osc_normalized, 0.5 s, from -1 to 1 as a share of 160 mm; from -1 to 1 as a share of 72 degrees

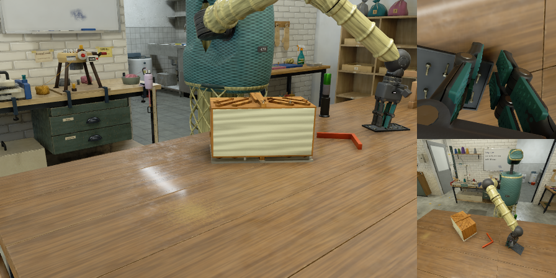R 795 80 41, -6 -14 -99, -42 -89 15, 20. Base. Camera 1552 -1230 387, -79 54 -29, 56 83 -1

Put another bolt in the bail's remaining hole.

[0.001, 0.000, -0.039, 0.000, 0.000, 0.000, 0.64, 0.000, 0.000, 0.000]
